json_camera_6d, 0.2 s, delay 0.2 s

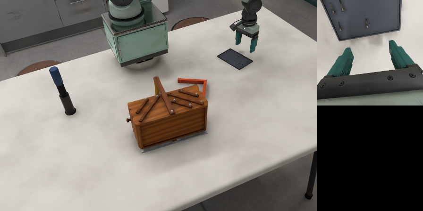R 426 -295 1488, 8 71 70, -61 -53 60, 80. Camera 920, -8 -71 -70
{"arm": {"position": [0.426, -0.295, 1.488], "rotation": [-0.792, 0.471, -0.389, -0.606, -0.527, 0.596], "gripper": 0.080}}

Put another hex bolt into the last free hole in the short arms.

{"arm": {"position": [0.426, -0.292, 1.490], "rotation": [-0.792, 0.473, -0.386, -0.606, -0.526, 0.597], "gripper": 0.080}}
